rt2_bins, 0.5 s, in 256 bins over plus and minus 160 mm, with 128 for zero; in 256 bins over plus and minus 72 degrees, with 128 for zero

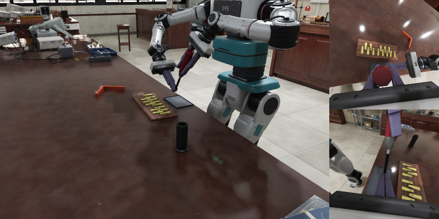R 403 -27 68, -6 78 -62, 100 8 0, 1. L 405 49 187, 38 -42 -83, 8 -88 48, 33. Base. Camera 973 1037 489, -40 -82 -40, -90 44 0

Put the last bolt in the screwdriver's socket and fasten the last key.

0 128 128 128 128 128 128 226 128 128 128 128 128 128 255 128 128 128
